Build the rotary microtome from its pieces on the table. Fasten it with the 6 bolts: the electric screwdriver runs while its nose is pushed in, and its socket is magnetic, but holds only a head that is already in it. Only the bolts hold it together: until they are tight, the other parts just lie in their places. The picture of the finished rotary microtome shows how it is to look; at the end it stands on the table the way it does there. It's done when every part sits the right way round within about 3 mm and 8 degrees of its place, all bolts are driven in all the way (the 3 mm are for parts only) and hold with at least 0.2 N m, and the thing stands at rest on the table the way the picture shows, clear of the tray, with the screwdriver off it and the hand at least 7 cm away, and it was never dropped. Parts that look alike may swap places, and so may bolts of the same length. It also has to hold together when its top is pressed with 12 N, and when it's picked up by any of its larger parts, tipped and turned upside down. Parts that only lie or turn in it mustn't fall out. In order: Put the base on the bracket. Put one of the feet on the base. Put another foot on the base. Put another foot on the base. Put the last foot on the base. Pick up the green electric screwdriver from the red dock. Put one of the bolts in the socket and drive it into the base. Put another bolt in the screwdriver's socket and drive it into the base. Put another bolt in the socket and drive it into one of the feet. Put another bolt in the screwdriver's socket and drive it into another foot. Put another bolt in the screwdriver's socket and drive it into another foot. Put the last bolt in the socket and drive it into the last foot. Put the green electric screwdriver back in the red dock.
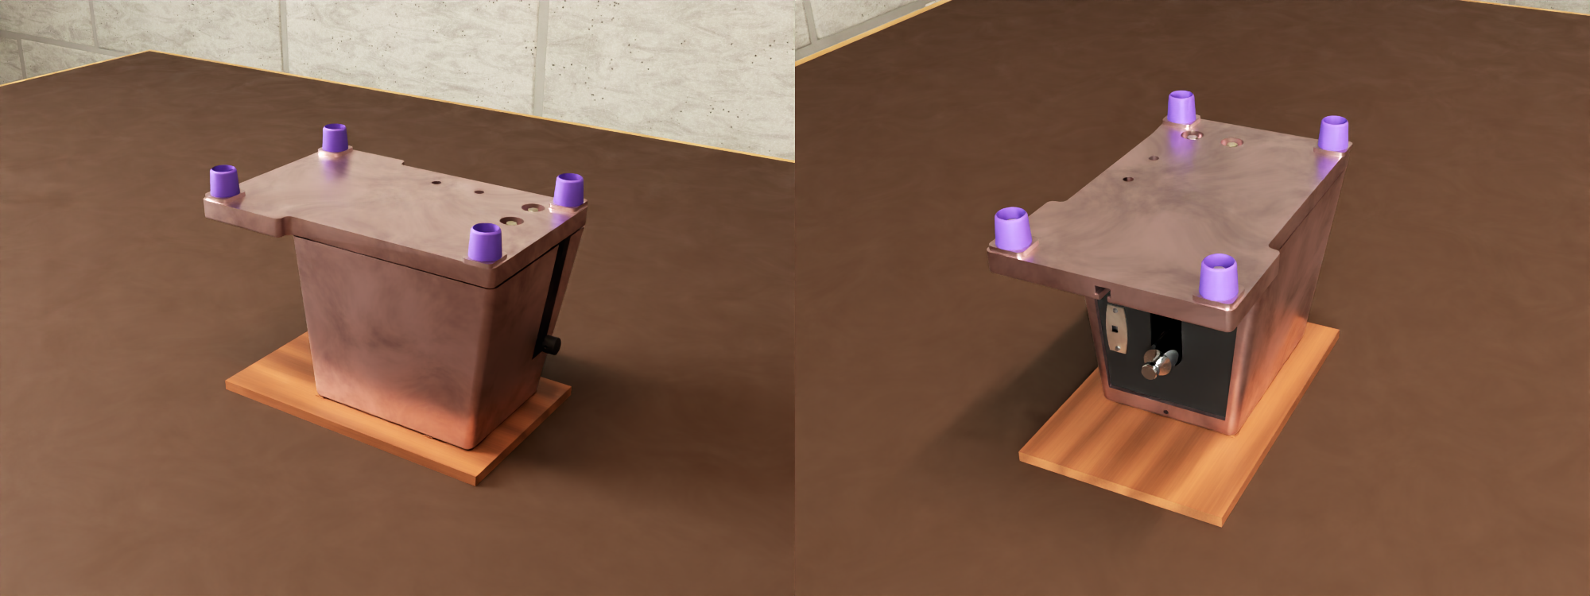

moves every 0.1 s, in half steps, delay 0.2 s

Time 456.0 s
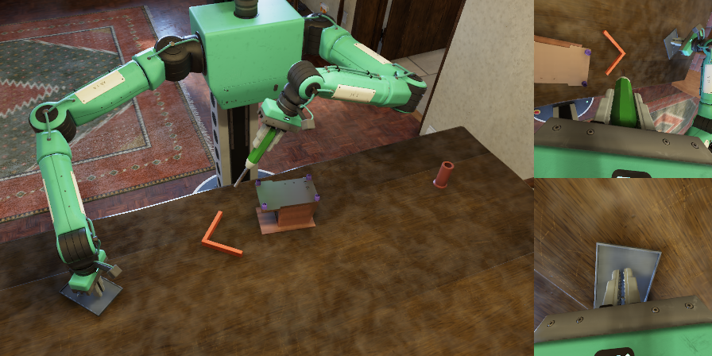C545 R393770408500600500484500401006e360687491 L503688470453587487416451477029e606673519

R498506504
R500502504
hold
hold
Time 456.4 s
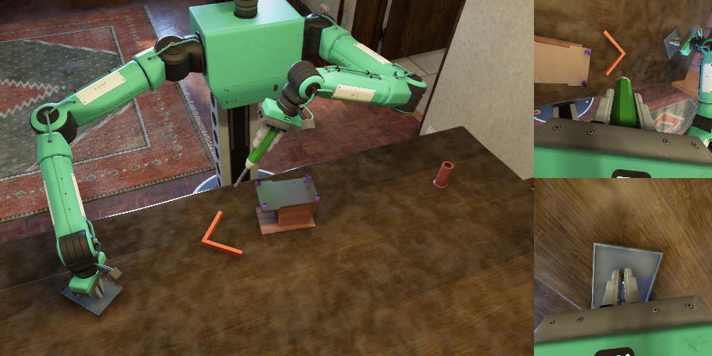C545 R393772408500600500484500401006e360688491 L503688470453587487416451477029e606673519

R500500504500500500494
hold
hold
hold
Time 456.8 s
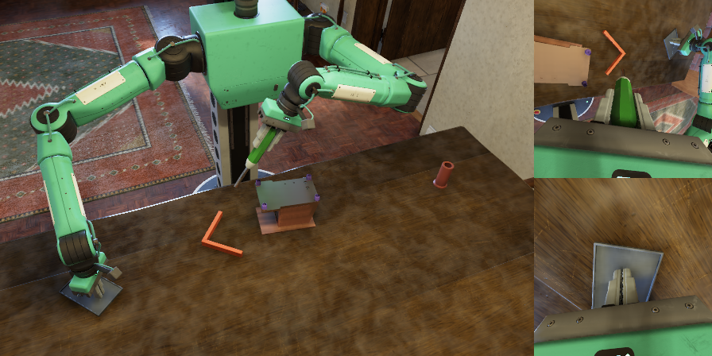C545 R393772408500600500484500401002e360688491 L503688470453587487416451477029e606673519

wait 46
R501498503
R501492503
R504482506500496500500
R511468509499490497500
R523456518501478494500
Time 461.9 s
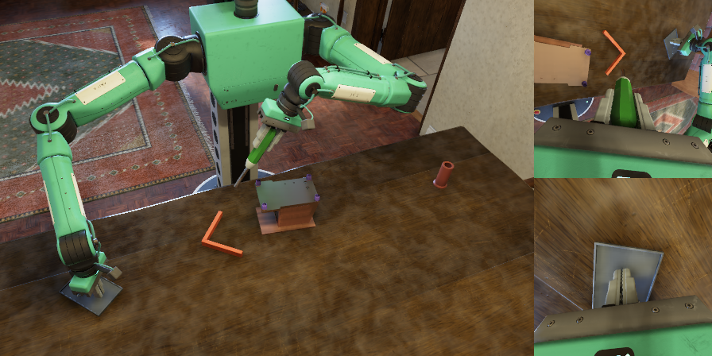C545 R393772408500600500484500401002e360688491 L503688470453587487416451477029e606673519

R539446532500460489500
R550444541499444487500
R556446548499434482500
R561450550500428480500
